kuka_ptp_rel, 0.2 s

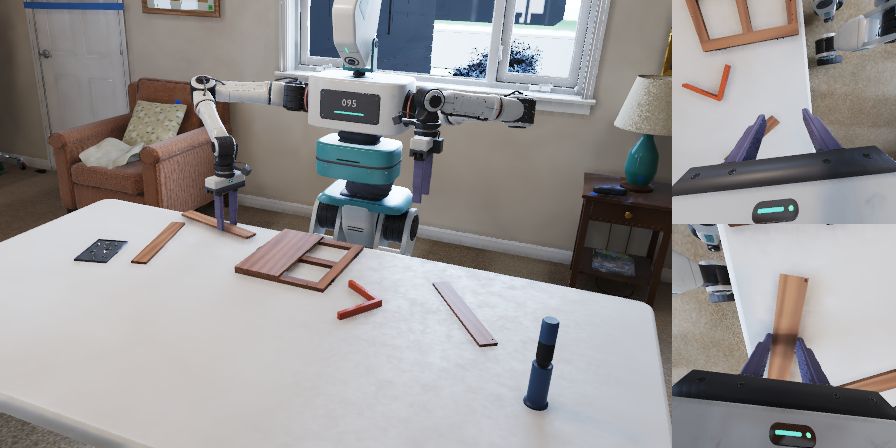R joints 99 65 -123 115 -97 66 -26, 386 -314 24, 0 0 -100, 97 -23 0, 44. L joints 113 68 -98 114 -77 98 -43, 393 320 234, 0 0 -100, -100 0 0, 68. Torso joints 331. Base. Camera 1922 715 767, -86 -36 -37, -40 92 3

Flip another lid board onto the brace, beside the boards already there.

R: PTP_REL {A1 1.84, A2 0.93, A3 1.12, A4 1.12, A5 1.50, A6 2.42, A7 -0.37}
R: GRIP(30.9)
